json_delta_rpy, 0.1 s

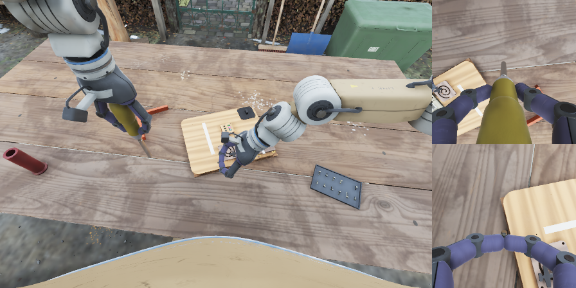R 341 -11 87, -1 57 -82, 100 2 0, 0, tips 0 -7 129, 0 6 130. L 341 185 262, 0 1 -100, 19 98 1, 22, tips 0 19 146, 0 -19 146. Base. Head 0 57. Camera 93 0 581, 54 0 -84, 0 -100 0

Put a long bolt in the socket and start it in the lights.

{"right": {"position": {"x": -0.9, "y": 8.8, "z": 0.7}, "rotation": {"roll": 2.6, "pitch": 0.0, "yaw": -1.1}}, "left": {"position": {"x": 0.2, "y": 0.2, "z": 0.9}, "grip": 0.06}}
